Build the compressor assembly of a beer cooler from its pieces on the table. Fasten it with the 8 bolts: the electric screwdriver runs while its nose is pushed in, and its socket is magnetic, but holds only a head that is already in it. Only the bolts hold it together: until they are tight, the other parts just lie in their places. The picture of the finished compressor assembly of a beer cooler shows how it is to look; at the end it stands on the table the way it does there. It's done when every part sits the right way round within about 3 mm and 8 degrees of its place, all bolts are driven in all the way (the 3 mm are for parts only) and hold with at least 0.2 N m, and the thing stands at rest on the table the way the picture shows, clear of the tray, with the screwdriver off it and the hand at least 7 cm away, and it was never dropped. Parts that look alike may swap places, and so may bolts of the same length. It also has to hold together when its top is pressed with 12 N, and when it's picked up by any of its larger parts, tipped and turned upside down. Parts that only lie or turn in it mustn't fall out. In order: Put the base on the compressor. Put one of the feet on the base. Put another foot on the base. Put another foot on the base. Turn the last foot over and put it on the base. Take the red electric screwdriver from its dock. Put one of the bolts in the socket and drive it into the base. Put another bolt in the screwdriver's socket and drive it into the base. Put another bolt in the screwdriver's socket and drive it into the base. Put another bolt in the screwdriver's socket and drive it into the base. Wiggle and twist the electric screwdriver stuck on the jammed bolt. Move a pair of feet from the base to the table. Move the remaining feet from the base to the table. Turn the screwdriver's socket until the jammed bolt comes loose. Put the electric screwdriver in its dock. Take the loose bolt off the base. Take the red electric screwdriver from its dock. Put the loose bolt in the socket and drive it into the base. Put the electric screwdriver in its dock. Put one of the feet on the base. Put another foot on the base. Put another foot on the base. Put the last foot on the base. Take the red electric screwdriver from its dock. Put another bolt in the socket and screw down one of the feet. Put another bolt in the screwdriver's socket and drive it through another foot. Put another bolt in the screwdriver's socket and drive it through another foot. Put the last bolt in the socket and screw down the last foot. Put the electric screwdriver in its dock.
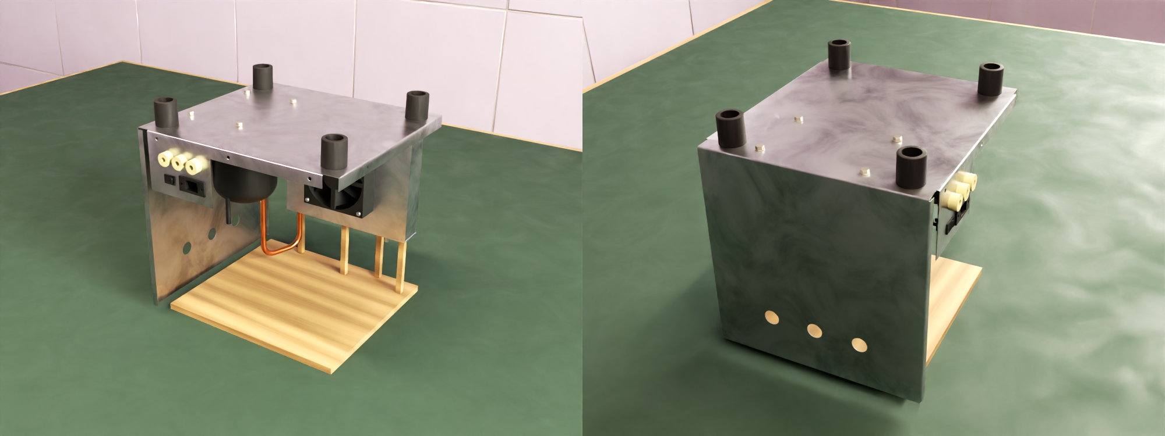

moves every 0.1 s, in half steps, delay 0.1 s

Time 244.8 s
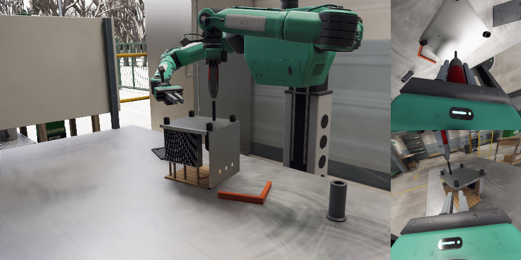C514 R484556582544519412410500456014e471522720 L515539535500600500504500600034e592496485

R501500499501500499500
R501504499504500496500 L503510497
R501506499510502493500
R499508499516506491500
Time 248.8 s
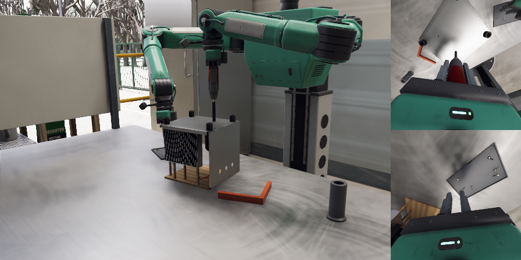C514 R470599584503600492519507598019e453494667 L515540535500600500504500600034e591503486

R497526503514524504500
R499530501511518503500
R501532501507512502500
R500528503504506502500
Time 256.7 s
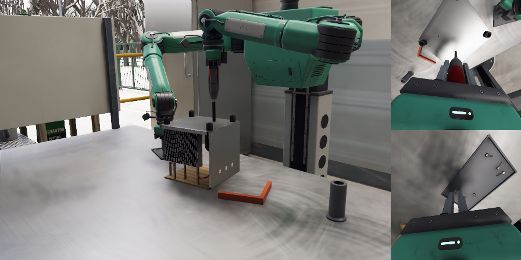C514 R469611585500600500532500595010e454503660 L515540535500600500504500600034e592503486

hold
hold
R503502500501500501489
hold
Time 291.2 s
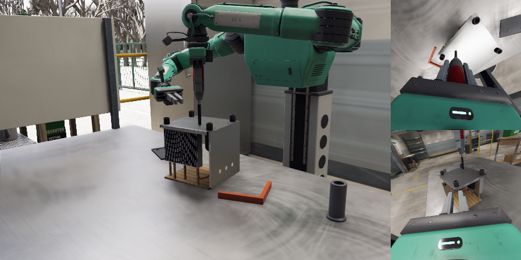C514 R484556582544519412410500455013e473527721 L502538519500600500504500600034e589494487

L503502500
L503506500
L503508500
L503508500
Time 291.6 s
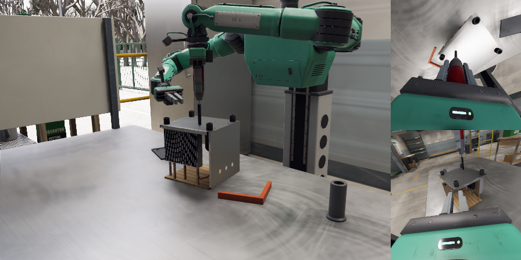C514 R484556582544519412410500455013e473527721 L502539519500600500504500600034e589494487

L503508500
L503510500
L503508500
hold
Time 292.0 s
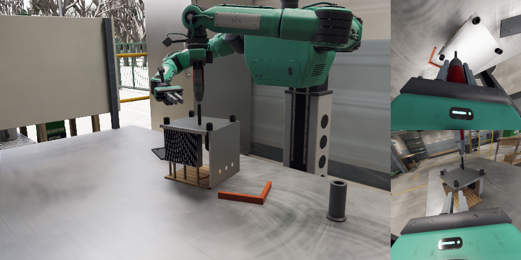C514 R484556582544519412410500455013e473527721 L502539519500600500504500600034e589494487

hold
hold
hold
L503508500
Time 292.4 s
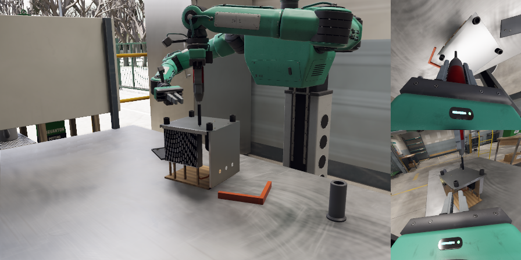C514 R484556582544519412410500455013e473527721 L502539519500600500504500600034e589494487

hold
hold
hold
hold
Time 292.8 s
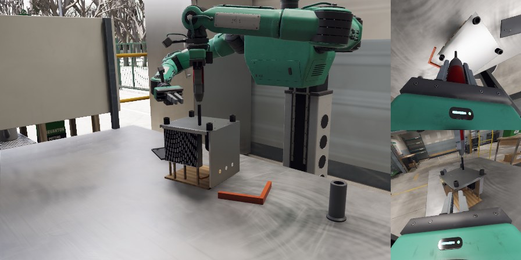C514 R484556582544519412410500455013e473527721 L502539519500600500504500600034e589494487

Le491566505
hold
R501500499503500497500
R501502499507500493500
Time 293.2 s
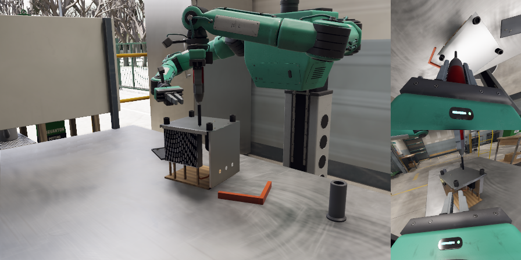C514 R484556582544519412410501456013e472528721 L502539519500600500504500600034e588502488

R503510500515502489500
R501512501519502485500
R501516504524502481500 L503508497
R501520504528504477500
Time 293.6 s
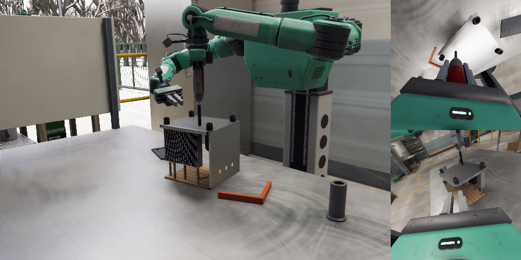C514 R484559582545526415411517458013e471525720 L502540519500600500504500600034e588502488

R501520504529504479500
R501522504529504479500
R500522506529504479500 L503508500
R500520506531506478500
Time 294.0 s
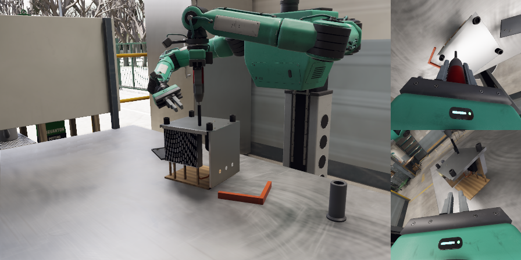C514 R484564584548536420414540467013e468522717 L502540519500600500504500600034e588502488

R500520506531508480500
R501520504531508480500
R501520504531508480500
R500520506532510482506
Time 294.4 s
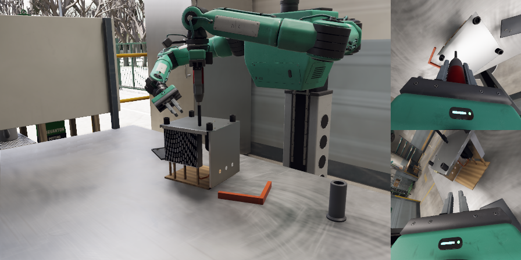C514 R483569585550546427421559483013e466520714 L502540519500600500504500600034e588502488

R501520507531510483500 L504508499
R500520506531512483500
R500522506531512483500
R500520506529512485500e487486479
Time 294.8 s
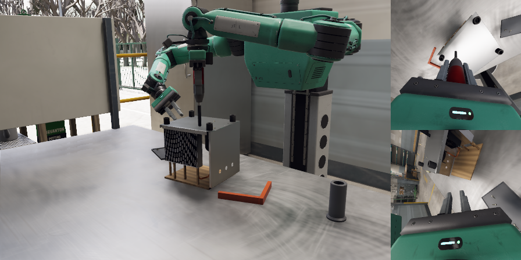C514 R483573586550556434429570505019e464518712 L502540519500600500504500600034e588502487

R500520506531512486500 L501508499
R498518507532514488500
R501520507532516485500
R500520506531516486500
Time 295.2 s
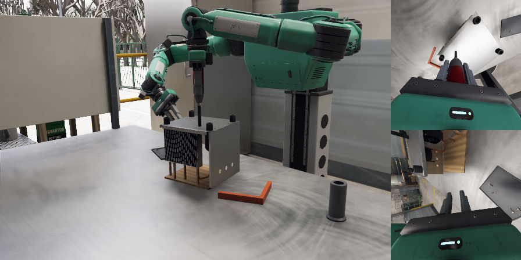C514 R482578588551564443439574529019e462515708 L502540519500600500504500600034e588503488

R500520506530516489500
R500518506532516490500 L503508500
R500520506532516490500
R498520504532518490500
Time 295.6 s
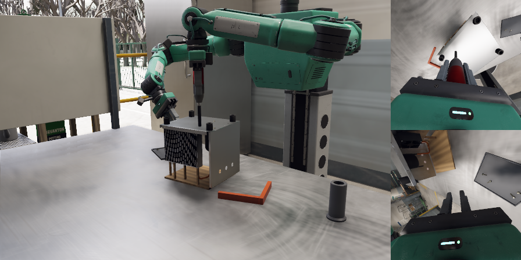C514 R482583589550572453450569552019e460514703 L502540519500600500504500600034e588503488

R497520505532520490500
R498518504530520492500
R500518506529520493500
R500520506530520495500
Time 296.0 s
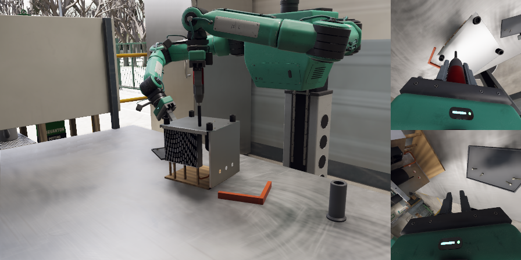C514 R481587590549579462464558573019e458513699 L502540519500600500504500600034e588503488

R500520506530520495500
R498520507530520495500
R500518508531522496500
R498518507530522497500
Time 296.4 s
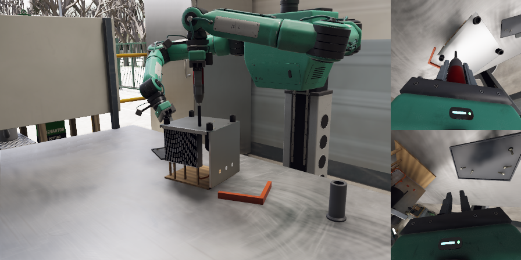C514 R480592592547584473479540589019e457512693 L502540519500600500504500600034e588503488

R498518507528522499500
R500518506528522499500
R498518507530522500500e492490464
R498520507528522502500
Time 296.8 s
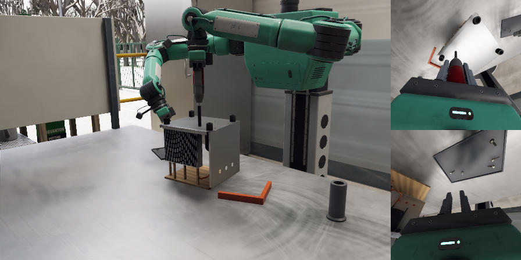C514 R479597593544589486497517598019e455510687 L502540519500600500504500600034e588503488

R498522507525522501500
R500528506523518501500
R500530506517514501500
R500530503511510501500
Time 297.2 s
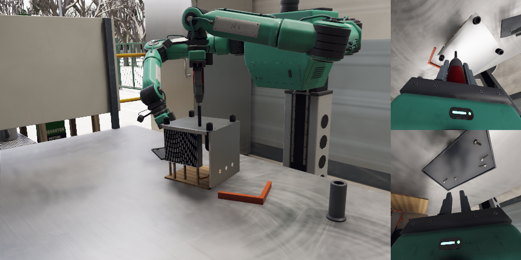C514 R479603594542590493510502599019e454511681 L502540519500600500504500600034e588503488

R500528503507506502500
R501524501
R501514499
R501506499500500500500
